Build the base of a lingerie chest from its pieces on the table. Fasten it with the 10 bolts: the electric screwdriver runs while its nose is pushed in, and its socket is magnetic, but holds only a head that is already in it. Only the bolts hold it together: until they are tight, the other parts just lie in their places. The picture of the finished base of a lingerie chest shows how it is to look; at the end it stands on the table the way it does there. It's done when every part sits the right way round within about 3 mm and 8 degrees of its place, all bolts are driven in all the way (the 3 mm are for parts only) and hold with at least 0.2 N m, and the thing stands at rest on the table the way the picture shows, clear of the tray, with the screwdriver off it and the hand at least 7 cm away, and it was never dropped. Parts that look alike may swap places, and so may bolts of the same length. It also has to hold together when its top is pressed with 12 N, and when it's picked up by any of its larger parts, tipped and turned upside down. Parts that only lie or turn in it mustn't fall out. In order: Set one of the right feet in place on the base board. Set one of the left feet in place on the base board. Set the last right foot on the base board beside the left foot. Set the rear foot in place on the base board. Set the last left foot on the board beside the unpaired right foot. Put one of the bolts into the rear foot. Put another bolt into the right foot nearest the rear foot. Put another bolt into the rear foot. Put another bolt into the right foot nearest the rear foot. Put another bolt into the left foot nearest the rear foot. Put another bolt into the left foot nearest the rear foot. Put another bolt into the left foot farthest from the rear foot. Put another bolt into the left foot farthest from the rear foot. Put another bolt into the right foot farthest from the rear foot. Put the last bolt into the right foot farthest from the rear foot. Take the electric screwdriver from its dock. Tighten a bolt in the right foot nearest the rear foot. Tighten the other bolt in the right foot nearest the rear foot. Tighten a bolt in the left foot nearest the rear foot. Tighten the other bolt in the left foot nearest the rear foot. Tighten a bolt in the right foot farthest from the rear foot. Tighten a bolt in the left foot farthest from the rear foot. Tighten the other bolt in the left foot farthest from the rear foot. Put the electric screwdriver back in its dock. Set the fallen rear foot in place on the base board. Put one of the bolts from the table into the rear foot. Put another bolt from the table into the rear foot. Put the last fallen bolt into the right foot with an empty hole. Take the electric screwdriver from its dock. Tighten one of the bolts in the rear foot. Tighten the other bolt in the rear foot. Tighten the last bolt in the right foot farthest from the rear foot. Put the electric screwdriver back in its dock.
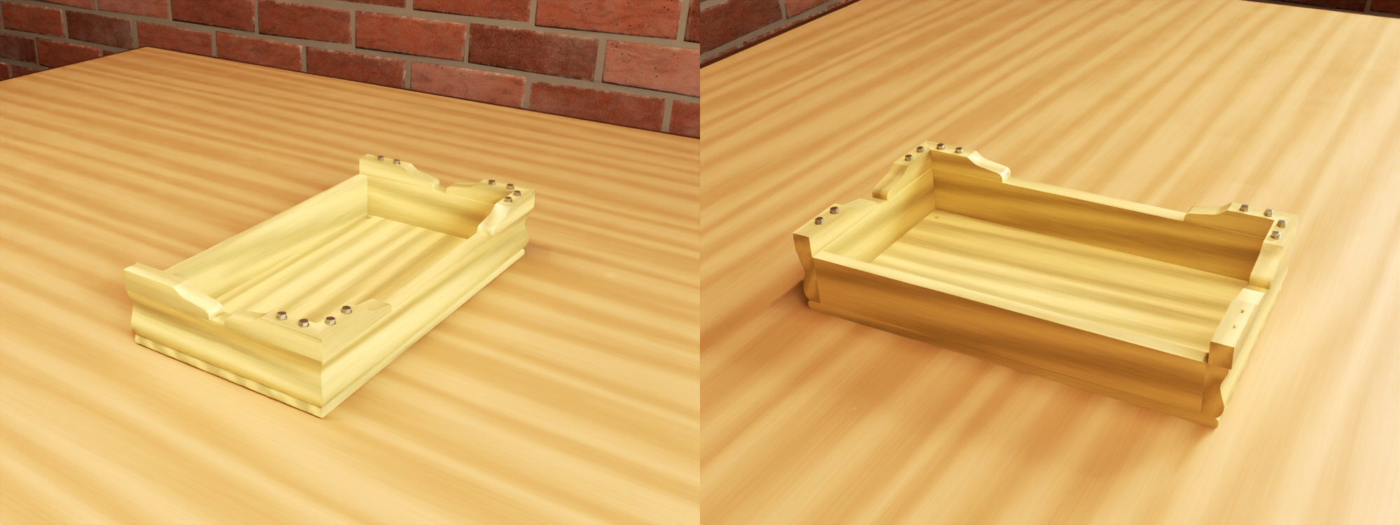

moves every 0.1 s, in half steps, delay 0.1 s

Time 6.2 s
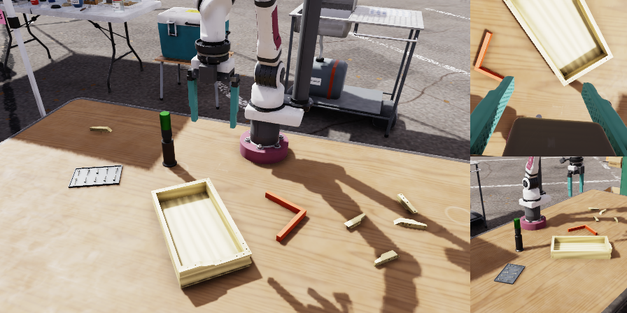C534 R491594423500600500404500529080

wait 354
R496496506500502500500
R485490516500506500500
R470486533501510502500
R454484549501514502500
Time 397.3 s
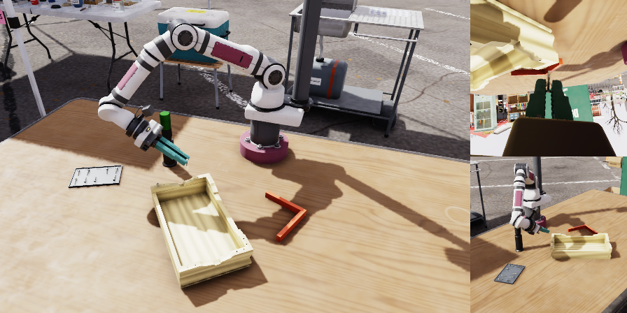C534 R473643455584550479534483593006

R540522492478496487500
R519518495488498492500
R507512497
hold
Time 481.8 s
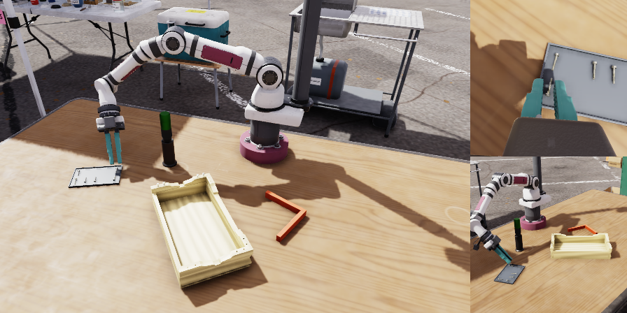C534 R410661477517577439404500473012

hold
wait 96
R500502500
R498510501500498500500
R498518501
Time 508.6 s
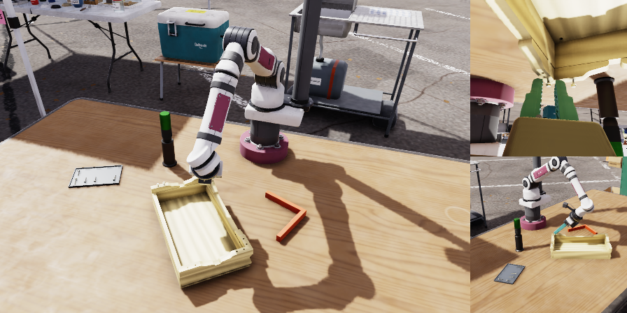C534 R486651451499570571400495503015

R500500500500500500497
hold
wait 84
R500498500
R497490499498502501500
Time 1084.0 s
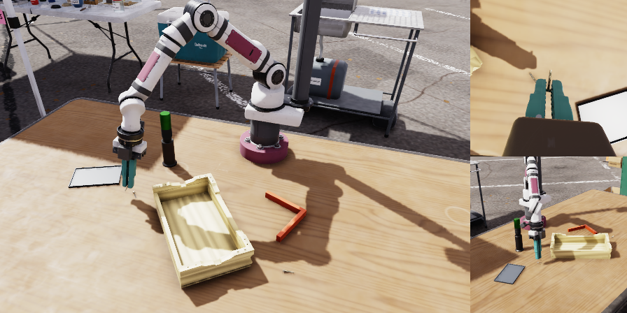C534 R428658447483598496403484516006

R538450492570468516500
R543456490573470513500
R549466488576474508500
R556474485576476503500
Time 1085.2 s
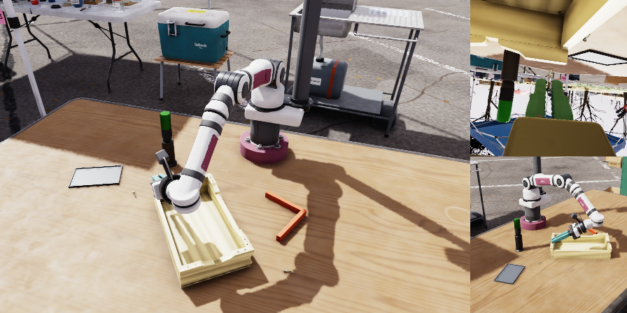C534 R451647441458542581412503453006

hold
hold
hold
hold
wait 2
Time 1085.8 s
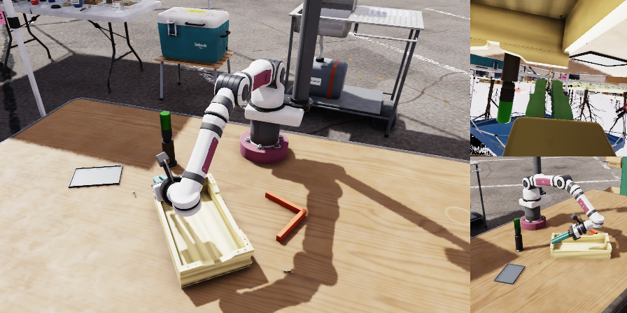C534 R452647441458541581412504453006

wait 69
R502502499505500502500
R502506499508500505500
R502508499
R500506500
R500506500
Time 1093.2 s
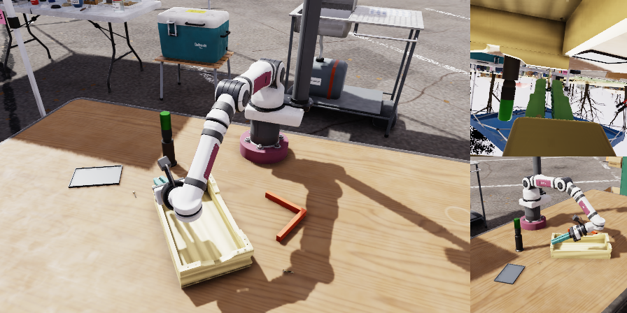C534 R452648441458537583412504453006

R498504501
hold
R499500498
hold
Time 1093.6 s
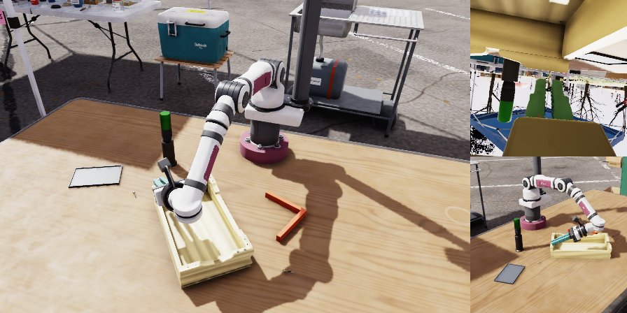C534 R452649441457537583412504453006

R502502499
hold
hold
R500502500
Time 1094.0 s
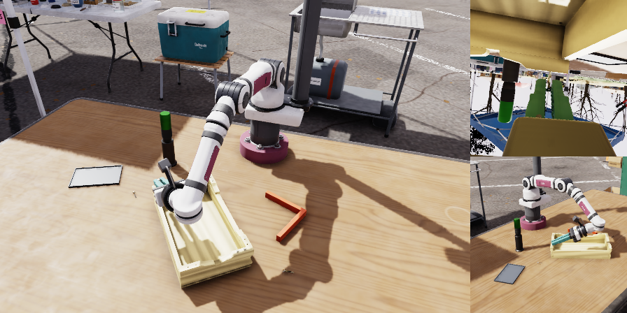C534 R452649441457537583412504453006

R498504501
hold
hold
hold
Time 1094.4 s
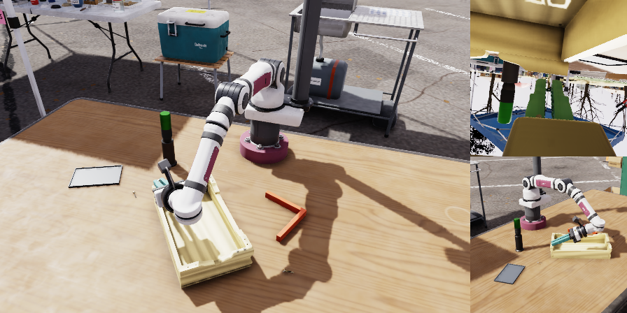C534 R452650441457537583412504453006

R500500500
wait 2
R500502500
R500504500
R500504500
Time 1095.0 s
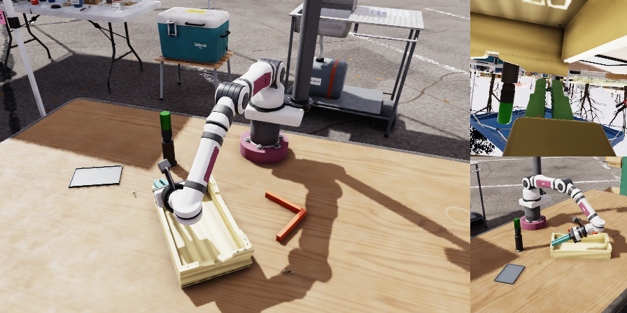C534 R452650441457537583412504453006

R500504500500500500505
hold
hold
hold
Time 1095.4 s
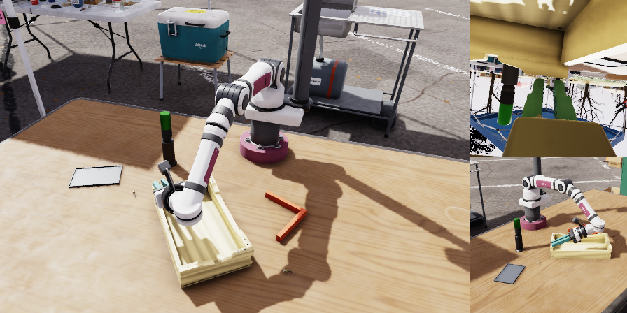C534 R452651441457537583412504453011

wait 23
R500498500
R500492500
R498484501495500498500
R491478505484500491500
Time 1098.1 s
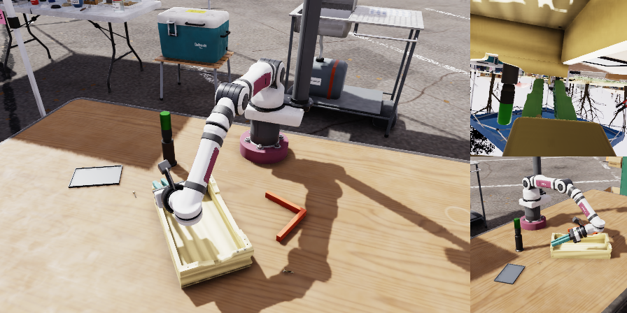C534 R452650441457537583412504453011

R486478507473500485504
R477484513457500478500
R471494515445502472500
R466502517436502466497
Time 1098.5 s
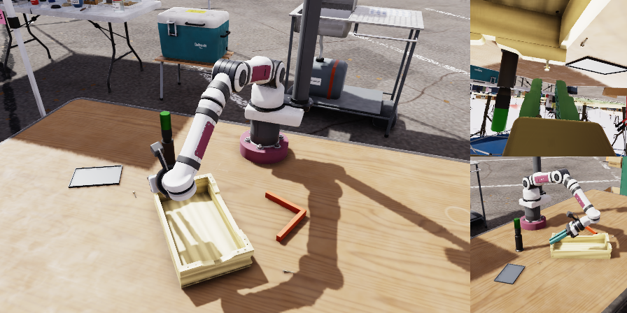C534 R449646443462555574412504452015

R465508515433502463500
R464514513431502464500
R466516511429502465500
R466518511429502465500
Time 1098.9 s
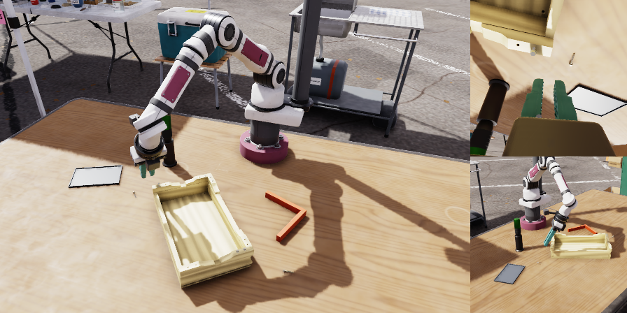C534 R443648446481590540412503452012

R466520511429502465500
R469524507431502464500
R472526506431500464500
R475530503432500466500
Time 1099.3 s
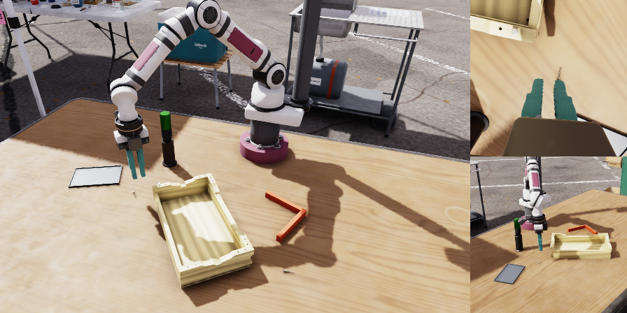C534 R436652448505600493412501453012

R481532501437502470500
R487532499448502475500
R490530497461500482500
R497524497477500489500
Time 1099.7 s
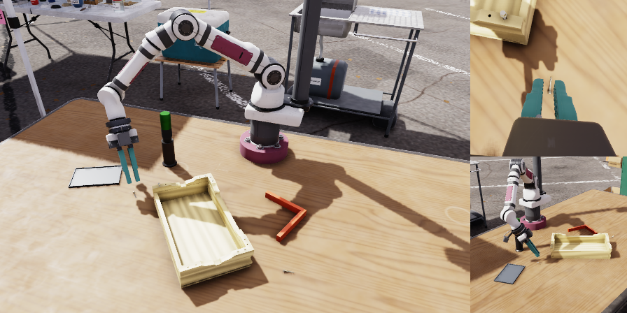C534 R432658449525584453411500454012

R501518497489500493500
R502510499
hold
hold
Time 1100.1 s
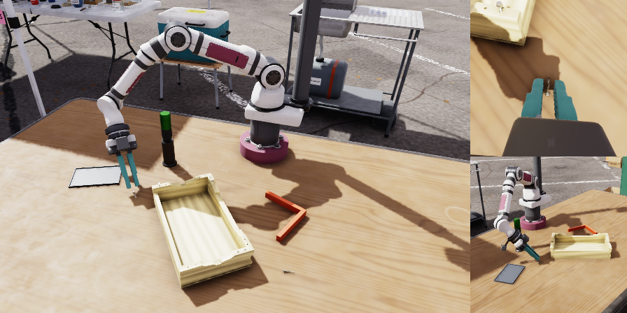C534 R431662449530577444412500453012

hold
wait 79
R500502500
R499510498
R501516497500502500500
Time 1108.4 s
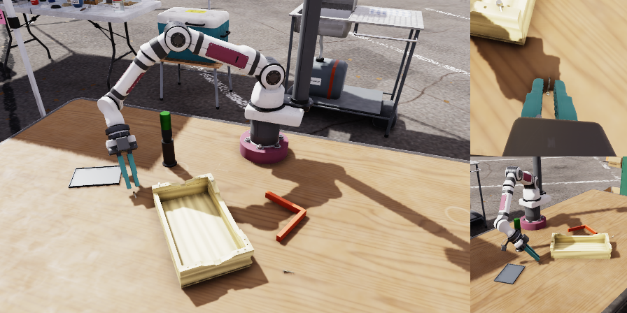C534 R431662449530577444412500453012

R501522497
R501522497500502500500
R499518498
R499510498
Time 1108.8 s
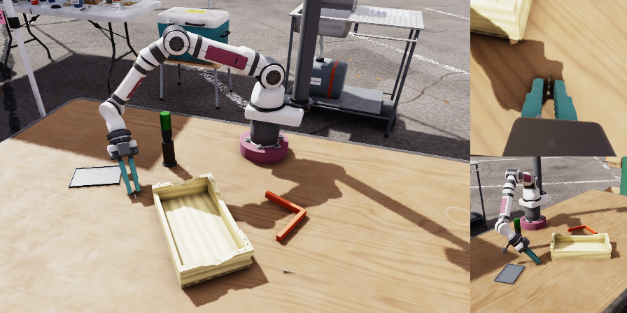C534 R431666448529577444411500454012

hold
R500504500501500502495
hold
hold
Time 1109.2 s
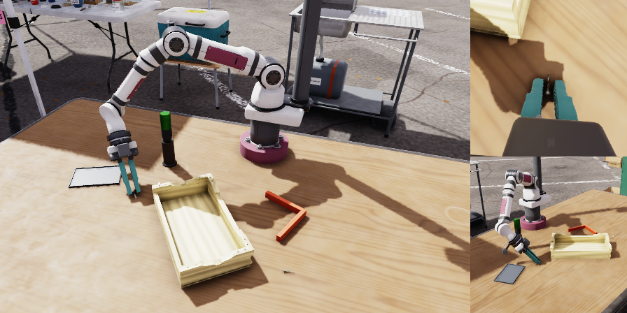C534 R431667449529577444411500454008

R499504498500500500497
hold
hold
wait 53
R499498498501500502500
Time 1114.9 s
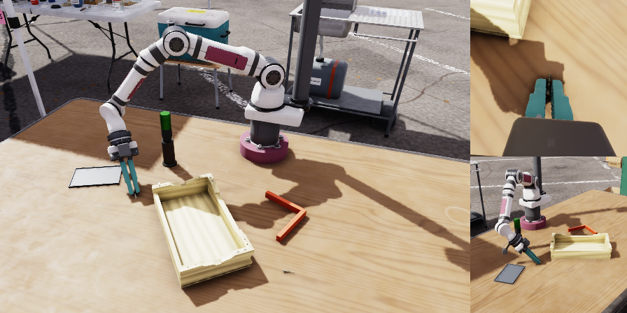C534 R431667449529577444411500454006

R499490498504500505500
R502476499511500511500
R504462500520498518500
R511452500531496527500
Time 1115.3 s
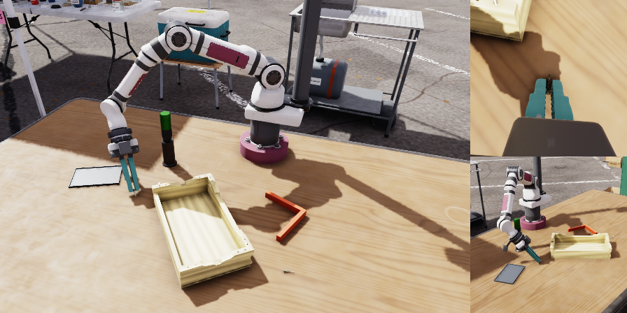C534 R432664448525581448411498454006

R519446499543492535500
R529444498552490542500
R536446493557488545500
R541452489559488542500
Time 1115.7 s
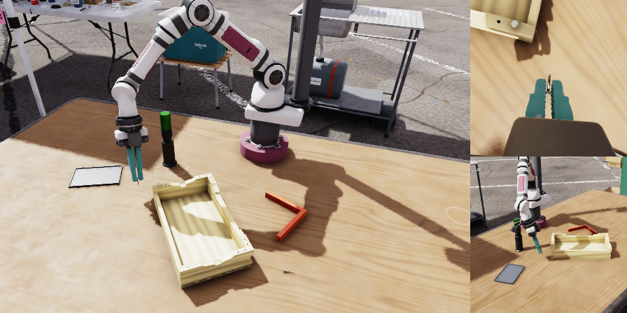C534 R436653448503597476415490448006

R546458487560488541500
R552468485562490539500
R554476484563490538500
R551486483563492536500
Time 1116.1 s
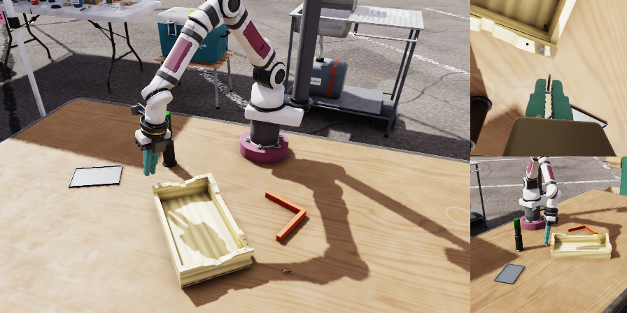C534 R446646445476596516423491437006

R549496484559492533500
R542506486550494526500
R531514491537496520500
R519516493524498512500
